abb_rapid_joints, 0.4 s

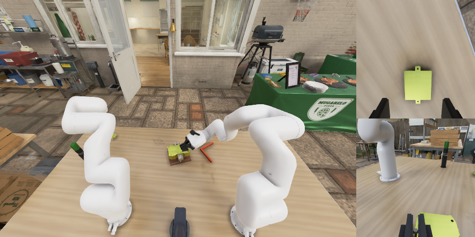R joints 14 23 -1 125 74 85 -148, 402 -9 154, -41 88 -23, 91 42 0, 6. L joints -2 38 -34 93 24 56 19, 580 623 92, -1 0 -100, 89 -45 -1, 66. Camera -76 4 816, 75 4 -66, 5 -100 0
T_ROB_R: MoveAbsJ [14.3,22.6,-0.6,124.5,74.0,84.9,-147.7], vmax, fine, tool0;
T_ROB_R: g_MoveTo 6.1;
T_ROB_L: MoveAbsJ [-2.2,38.4,-33.8,93.1,24.3,56.4,18.8], vmax, fine, tool0;
T_ROB_L: g_MoveTo 65.7;

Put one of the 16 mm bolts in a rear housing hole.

T_ROB_R: MoveAbsJ [14.0,26.9,-0.3,123.5,74.3,83.9,-150.8], vmax, fine, tool0;
T_ROB_R: g_MoveTo 0.0;
